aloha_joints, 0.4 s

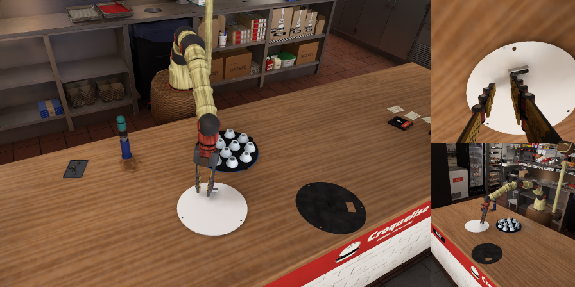R joints 15 48 21 46 -6 53 27, 839 -241 40, 17 -14 -98, 63 78 0, 31. Torso joints 94. Base. Camera 1680 -651 988, -70 38 -61, 45 89 3
[0.262, 0.841, 0.362, 0.810, -0.113, 0.923, 0.475, 0.23, 0.094, 0.000, 0.000, 0.000]

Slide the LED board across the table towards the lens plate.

[0.259, 0.863, 0.329, 0.776, -0.115, 0.994, 0.558, 0.23, 0.094, 0.000, 0.000, 0.000]
